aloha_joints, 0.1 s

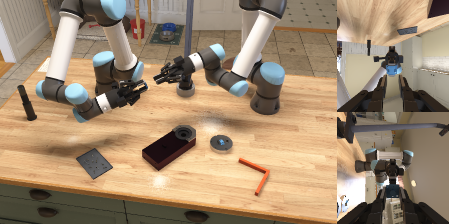R joints -11 19 117 24 43 -107, 336 -156 255, -48 84 26, 13 -23 97, 27. L joints 43 9 140 224 74 -4, 297 -81 277, 48 -84 -26, 87 50 0, 26. Camera 1408 142 1025, -76 -13 -64, -16 99 -1
[0.759, 0.165, 2.452, 3.915, 1.291, -0.078, 0.30, -0.188, 0.333, 2.039, 0.411, 0.748, -1.865, 0.32]

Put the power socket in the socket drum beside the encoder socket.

[0.768, 0.181, 2.435, 3.915, 1.300, -0.076, 0.30, -0.188, 0.333, 2.038, 0.411, 0.748, -1.865, 0.26]
